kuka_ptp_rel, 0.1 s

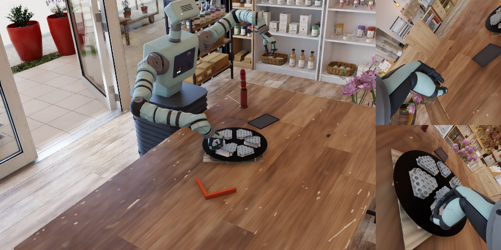R joints 48 69 -40 83 124 -72 -36, 538 -328 38, -1 -3 -100, 39 92 -3, 0, tips 16 32 90, 16 45 92, 6 37 56. L joints 58 105 -28 121 115 -76 55, 469 332 296, 0 1 -100, -98 18 0, 10, tips 13 -27 105, 18 -51 105, 3 -50 105. Torso joints 187. Base. Camera 1396 -1573 1007, -55 68 -48, 80 60 -7

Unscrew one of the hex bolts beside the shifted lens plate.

R: PTP_REL {A1 1.39, A2 -1.42, A3 -0.18, A4 -2.73, A5 2.81, A6 -4.92, A7 -4.00}
L: GRIP(10.2)
